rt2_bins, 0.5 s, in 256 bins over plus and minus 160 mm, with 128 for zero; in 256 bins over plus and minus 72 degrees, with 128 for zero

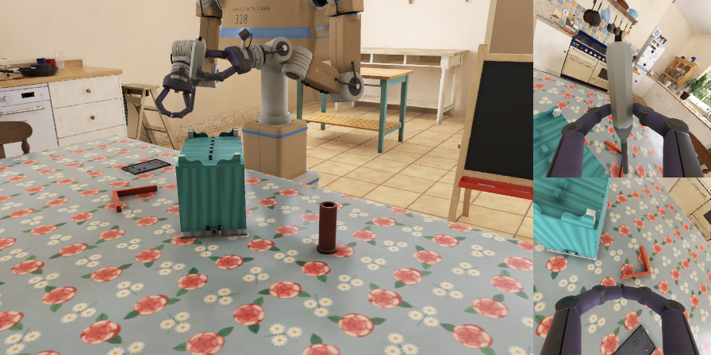R 424 -71 220, 53 25 -81, 72 -63 27, 0, tips 0 -7 129, 0 6 130. L 501 154 386, 93 -34 -14, -21 -80 56, 23, tips 0 20 145, 0 -20 146. Base. Camera 1268 1015 494, -72 -61 -33, -64 77 -1

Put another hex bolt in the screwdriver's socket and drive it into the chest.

0 150 182 157 137 116 125 255 128 128 128 128 128 128 140 112 126 119 155 141 238 128 128 128 128 128 128 128 128 128
